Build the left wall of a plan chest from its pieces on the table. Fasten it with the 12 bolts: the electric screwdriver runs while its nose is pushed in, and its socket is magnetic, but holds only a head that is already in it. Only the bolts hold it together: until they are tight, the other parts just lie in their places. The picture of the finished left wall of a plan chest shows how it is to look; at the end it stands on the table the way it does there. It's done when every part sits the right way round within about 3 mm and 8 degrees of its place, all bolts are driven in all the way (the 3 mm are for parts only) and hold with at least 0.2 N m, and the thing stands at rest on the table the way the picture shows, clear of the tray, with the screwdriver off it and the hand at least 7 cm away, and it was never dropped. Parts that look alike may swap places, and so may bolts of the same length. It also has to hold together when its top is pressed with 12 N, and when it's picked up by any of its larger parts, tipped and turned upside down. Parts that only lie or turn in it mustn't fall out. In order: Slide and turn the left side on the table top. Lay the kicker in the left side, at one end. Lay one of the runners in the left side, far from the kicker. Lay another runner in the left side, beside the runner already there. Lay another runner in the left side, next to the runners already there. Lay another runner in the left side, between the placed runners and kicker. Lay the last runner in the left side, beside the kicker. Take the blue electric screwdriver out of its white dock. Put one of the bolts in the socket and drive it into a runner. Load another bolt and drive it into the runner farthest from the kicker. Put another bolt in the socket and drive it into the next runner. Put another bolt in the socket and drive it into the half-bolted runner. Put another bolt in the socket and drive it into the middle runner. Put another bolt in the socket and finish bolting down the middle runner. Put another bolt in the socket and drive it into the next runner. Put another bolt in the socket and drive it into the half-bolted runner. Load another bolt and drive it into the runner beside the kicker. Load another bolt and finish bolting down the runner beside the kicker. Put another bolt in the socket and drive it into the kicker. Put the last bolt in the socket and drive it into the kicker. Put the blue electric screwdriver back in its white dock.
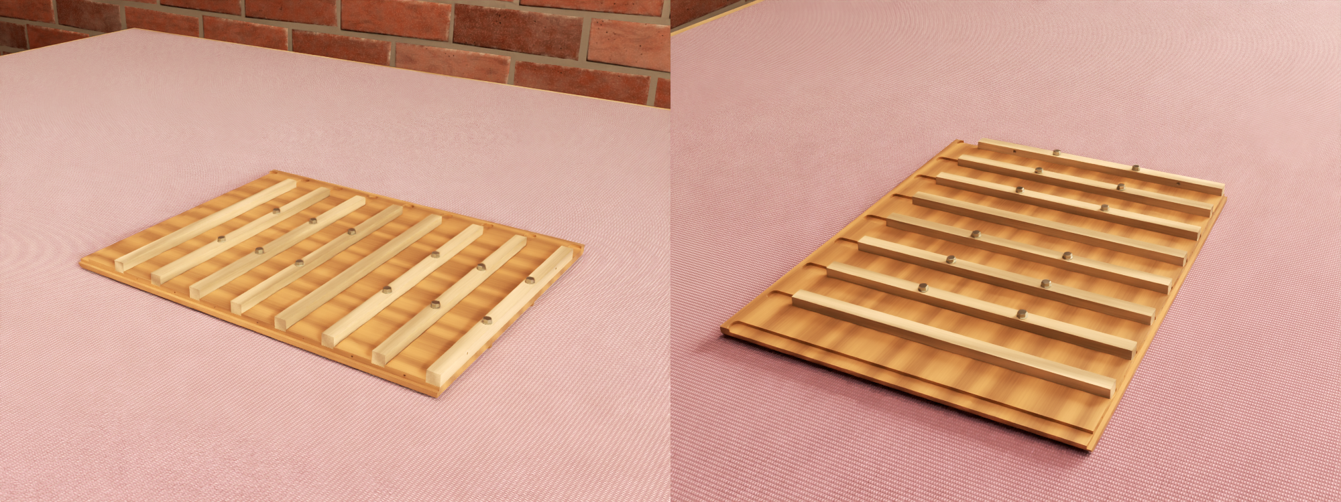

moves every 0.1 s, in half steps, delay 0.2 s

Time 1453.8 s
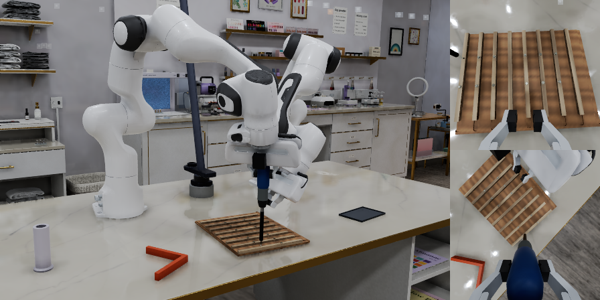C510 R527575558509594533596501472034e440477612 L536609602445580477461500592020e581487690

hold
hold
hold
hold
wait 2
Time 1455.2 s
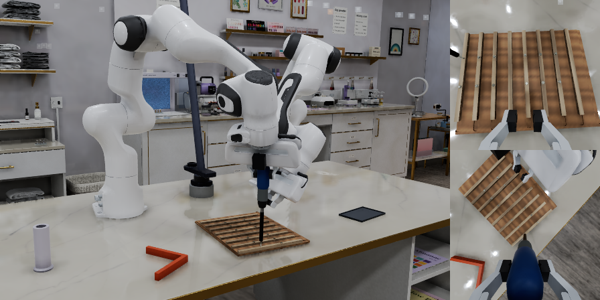C510 R527575558509594533596501472034e440477612 L536609602445580477461500592020e581487690

R500500500
hold
hold
R500500500
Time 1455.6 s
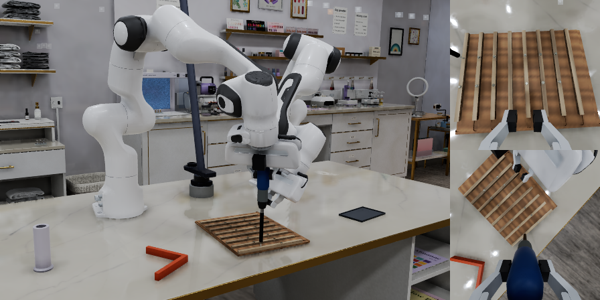C510 R527576558509594533596501472034e440477612 L536609602445580477461500592020e581487690

hold
R500500500
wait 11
R500500500
R500504500
R500508500
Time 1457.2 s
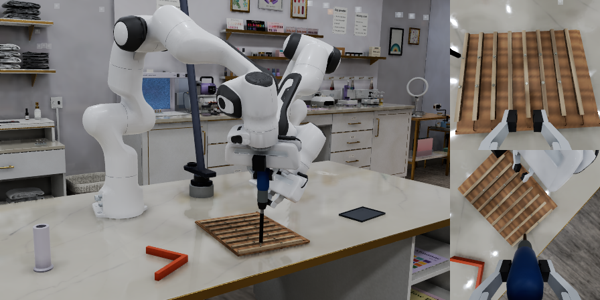C510 R527576558509594533596501472034e440477612 L536609602445580477461500592020e581487690

R500510500
R500510500
R500512500
R500514500
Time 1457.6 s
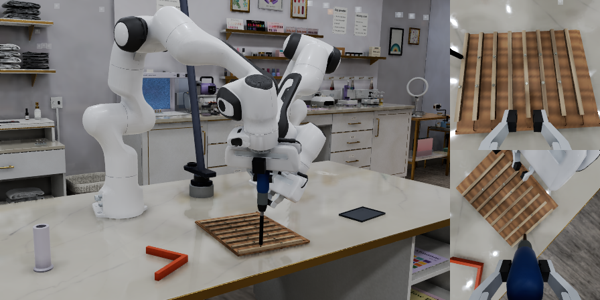C510 R527578558509594533596501472034e440477612 L536609602445580477461500592020e581487690

hold
hold
hold
hold
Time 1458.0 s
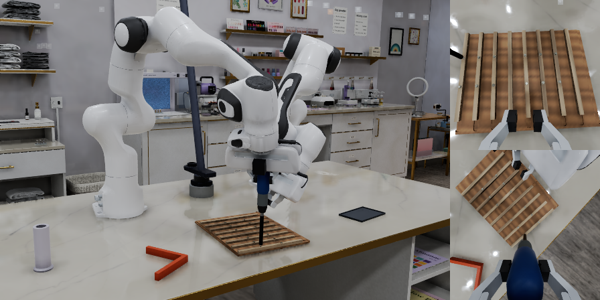C510 R527579558509594533596501472034e441478611 L536609602445580476461500592020e581487690

R500510500
hold
R499510501
hold
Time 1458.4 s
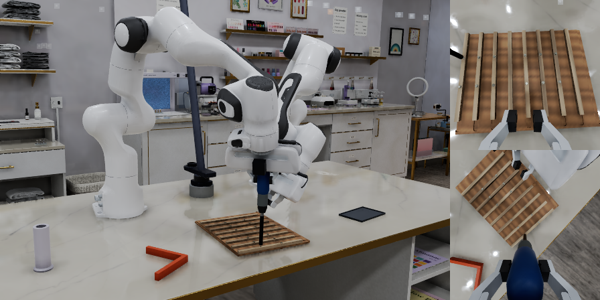C510 R527579558509594533596501472034e441478611 L536609602445580476461500592020e581487690

hold
hold
hold
hold
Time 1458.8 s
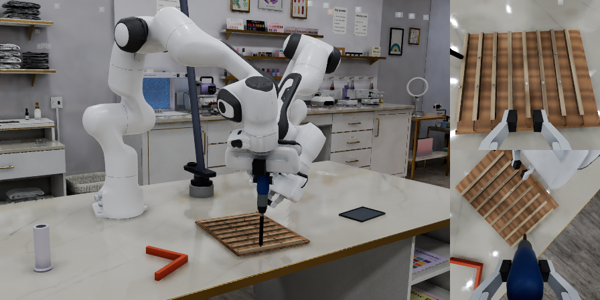C510 R527579558509594533596501472034e441478611 L536609602445580476461500592020e581487690

hold
R499506501
R499504501
R499502501
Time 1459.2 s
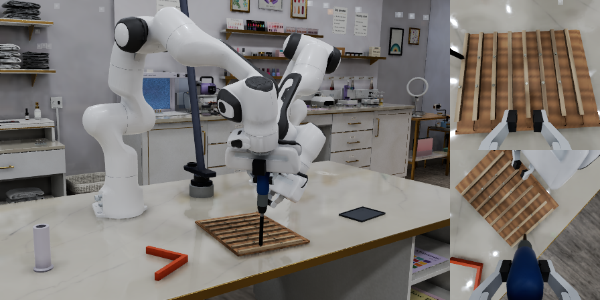C510 R527579558509594533596501472034e441478611 L536609602445580477461500592020e581487690

hold
hold
hold
hold
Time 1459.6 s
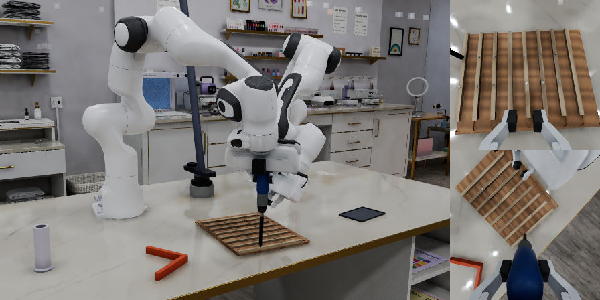C510 R527579558509594533596501472034e441477611 L536609602445580476461500592020e581487690

hold
hold
hold
hold
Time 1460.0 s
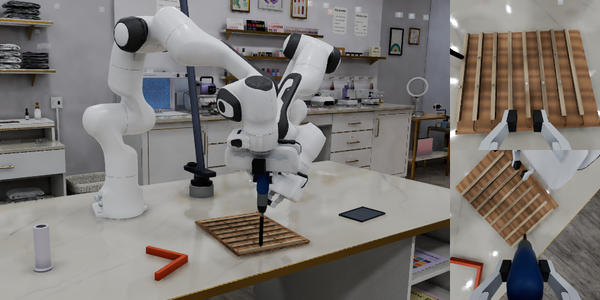C510 R527579558509594533596501472034e441477611 L536609602445580477461500592020e581487690

L496502498500500500496
L486506494
L472512487501502499496
L452522479501502499496
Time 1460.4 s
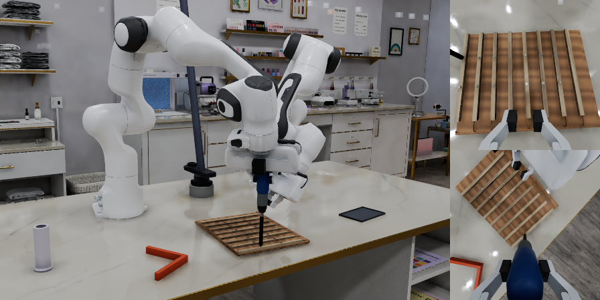C510 R527579558509594533596501472034e441477611 L535609602445580477461500592019e581487689

L438528475
L435532475499500499496
L443530478
L454530482497500500497
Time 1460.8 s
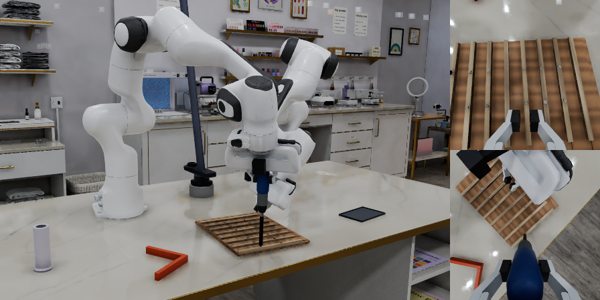C510 R527579558509594533596501472034e441477611 L525614598445581478462499592008e577492683

L468526485
L484522491500498500500
L490518495
L499516499
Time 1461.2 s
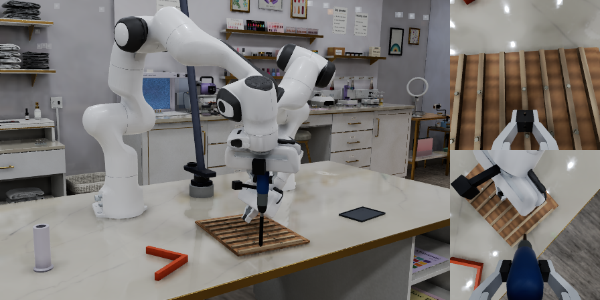C510 R527579558509594533596501472034e441477611 L516619594446581477462500593000e573499677

L500512500
L500508500
L500508500
hold
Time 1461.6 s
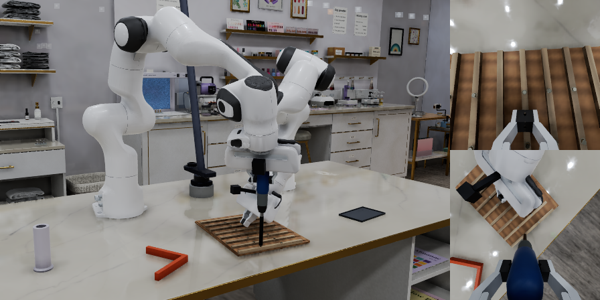C510 R527579558509594533596501472034e441477611 L516622594446581477461500592000e573501675

L501502499
L501502499
hold
L500502500
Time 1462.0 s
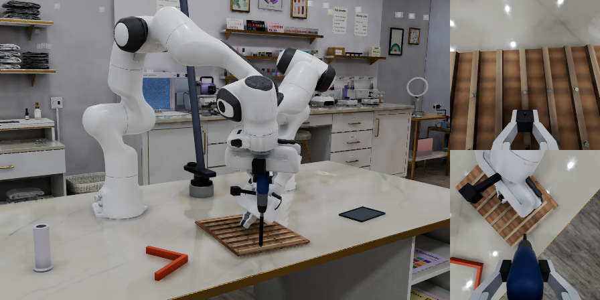C510 R527579558509594533596501472034e441477611 L516623594446581477461500592000e573502674

L499502499
hold
L499504501
L501504501
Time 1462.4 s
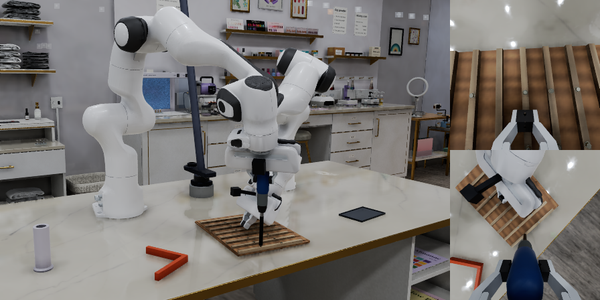C510 R527579558509594533596501472034e441477611 L516624594446581477461500592000e573503674

L501506501
L501508501
hold
hold
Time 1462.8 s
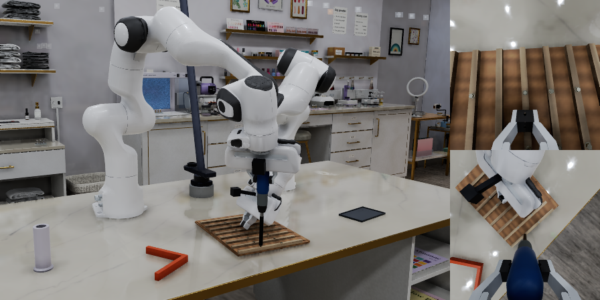C510 R527579558509594533596501472034e441477611 L515624594446581477461500592000e573503674

hold
hold
hold
hold
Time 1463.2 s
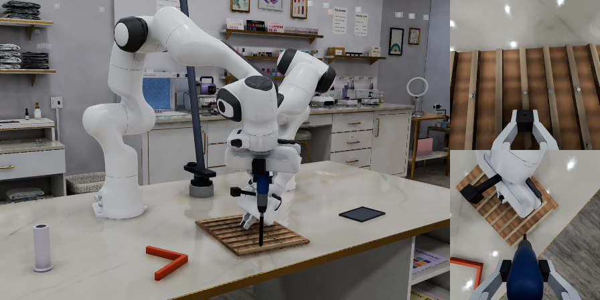C510 R527579558509594533596501472034e441477611 L515624594446581477461500592000e573503674

hold
hold
hold
hold
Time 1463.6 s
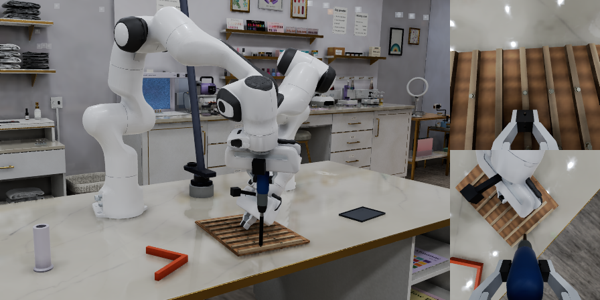C510 R527579558509594533596501472034e441477611 L515624594446581477461500592000e573503674

hold
hold
hold
hold
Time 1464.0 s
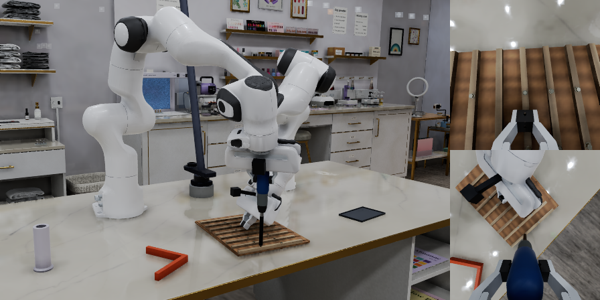C510 R527579558509594533596501472034e441477611 L515624594446581477461500592000e573503674

hold
R500508500
R501510501
R500512500
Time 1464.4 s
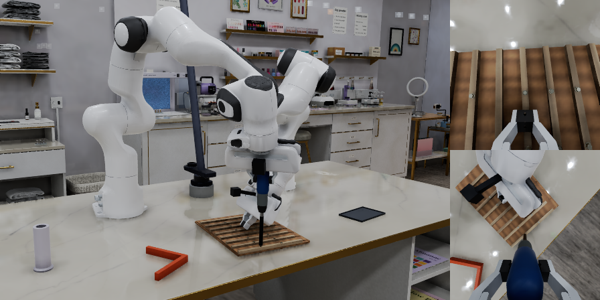C510 R527579558509594533596501472034e441477611 L515624594446581477461500592000e573503674

R499512501
R499512501
hold
hold
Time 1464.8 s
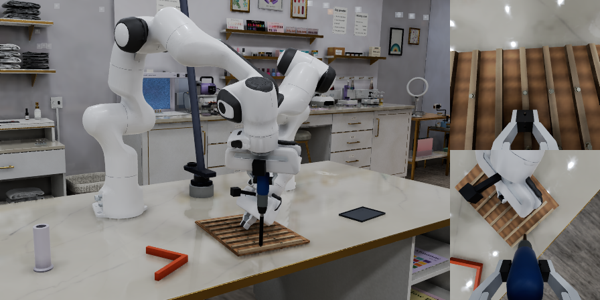C510 R527579558509594533596501472034e441478611 L515624594446581477461500592000e573503674

R500510500
R500512500
hold
hold
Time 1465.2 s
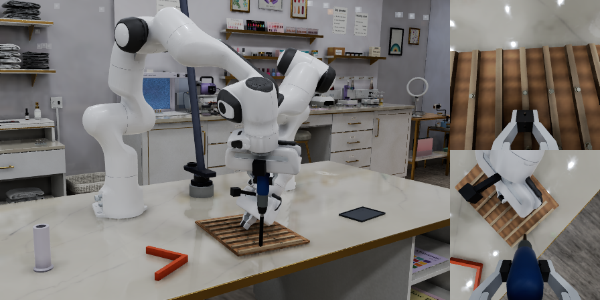C510 R527580558509594533596501472034e441478611 L515624594446581477461500592000e573503674

R499510501
hold
hold
R499510501
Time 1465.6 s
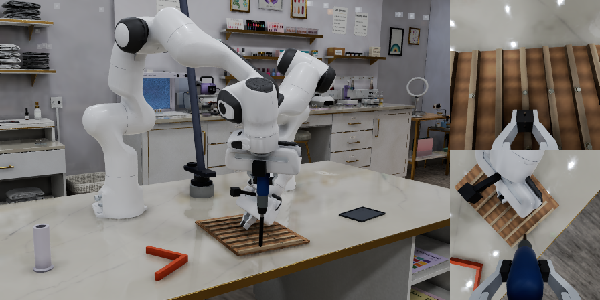C510 R527580558509594533596501472034e441478611 L515624594446581477461500592000e573503674

R499512501
hold
hold
hold
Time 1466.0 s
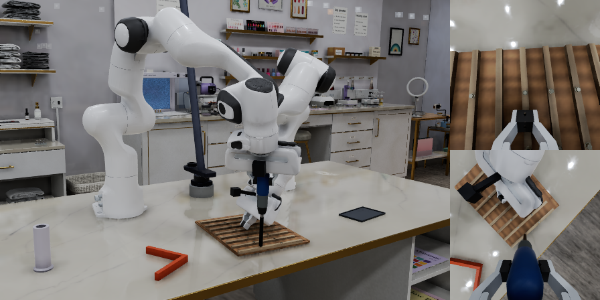C510 R527580558509594533596501472034e441478611 L515624594446581477461500592000e573503674

hold
hold
hold
hold
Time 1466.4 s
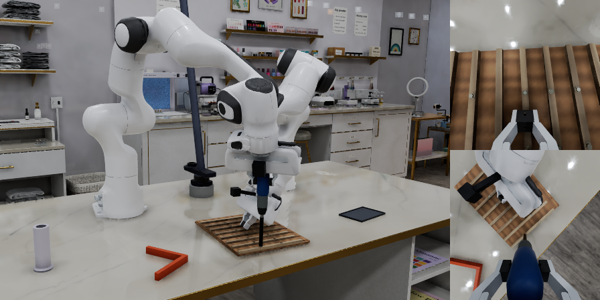C510 R527580558509594533596501472034e441478611 L515624594446581477461500592000e573503674

hold
hold
hold
hold
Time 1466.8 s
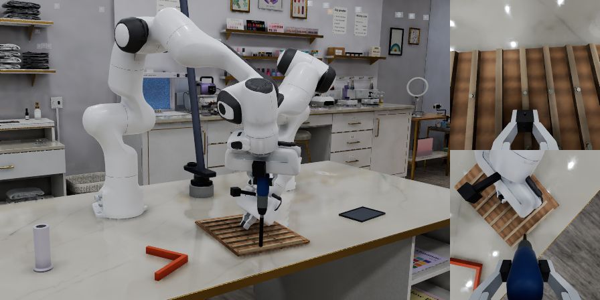C510 R527580558509594533596501472034e441478611 L515624594446581477461500592000e573503674

hold
hold
hold
hold
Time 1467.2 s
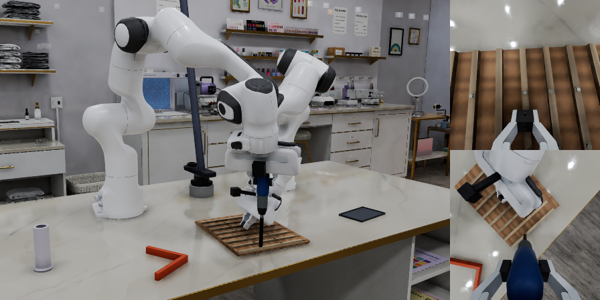C510 R527580558509594533596501472034e441478611 L515624594446581477461500592000e573503674

hold
hold
hold
hold
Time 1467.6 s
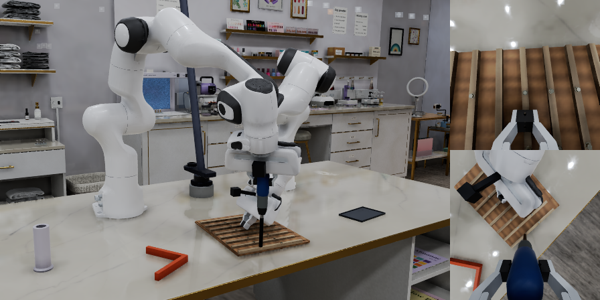C510 R527580558509594533596501472034e441478611 L515624594446581477461500592000e573503674

hold
hold
hold
hold
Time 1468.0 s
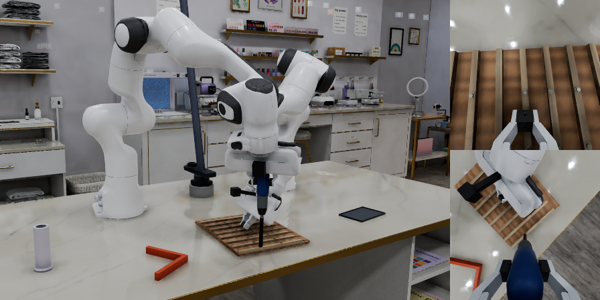C510 R527580558509594533596501472034e441478611 L515624594446581477461500592000e573503674

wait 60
R499504501
R500498503
R500492503
R501484501
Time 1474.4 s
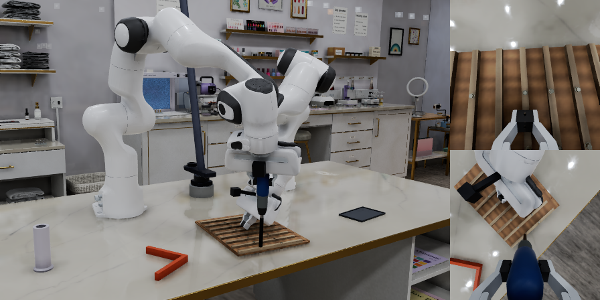C510 R527580558509594533596501472034e441478611 L515624594446581477461500592000e573503674

R501468501
R501450499 L501506501
R497440497500502500500 L501502501
R483434493500506503500 L505492503
